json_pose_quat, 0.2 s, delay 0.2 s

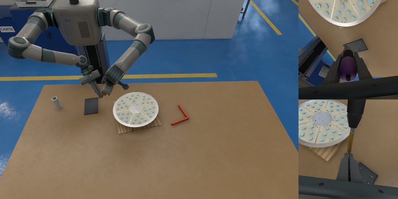R 547 166 115, 49 41 -77, 63 -77 -1, 2. L 619 228 238, -41 -36 -84, 90 -28 -32, 35. Base. Camera 1496 468 1109, -67 2 -74, 3 100 0
{"right": {"position": [0.547, 0.166, 0.115], "rotation": [0.120, -0.887, -0.315, -0.317], "gripper": 0.002}, "left": {"position": [0.619, 0.228, 0.238], "rotation": [0.011, 0.748, 0.600, -0.283], "gripper": 0.035}, "base": [0.000, 0.000, 0.000]}

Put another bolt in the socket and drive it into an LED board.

{"right": {"position": [0.547, 0.167, 0.114], "rotation": [0.118, -0.885, -0.316, -0.320], "gripper": 0.012}, "left": {"position": [0.619, 0.228, 0.239], "rotation": [0.010, 0.748, 0.600, -0.284], "gripper": 0.000}}
